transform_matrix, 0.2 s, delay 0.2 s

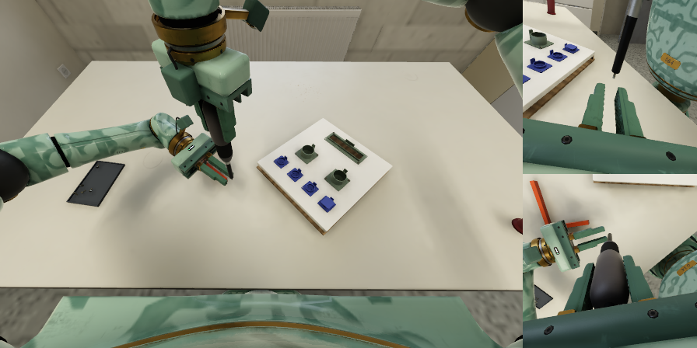R 402 71 285, 1 0 -100, -57 -82 0, 34. L 416 89 104, -54 -81 -21, -83 56 0, 14. Base. Head 0 58. Camera 173 1 509, 53 0 -85, 0 -100 0
right matrix: 0.820 -0.572 0.008 0.402 -0.572 -0.820 0.000 0.071 0.006 -0.005 -1.000 0.285; gripper: 0.034
left matrix: -0.116 -0.832 -0.543 0.416 -0.179 0.555 -0.812 0.089 0.977 0.004 -0.213 0.104; gripper: 0.014
base: 0.000 0.000 0.000
head: 0.000 1.013

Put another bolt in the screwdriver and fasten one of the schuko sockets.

right matrix: 0.819 -0.573 0.007 0.411 -0.573 -0.819 0.000 -0.003 0.006 -0.004 -1.000 0.283; gripper: 0.000
left matrix: -0.117 -0.936 -0.333 0.451 -0.426 0.350 -0.834 0.032 0.897 0.044 -0.440 0.097; gripper: 0.015
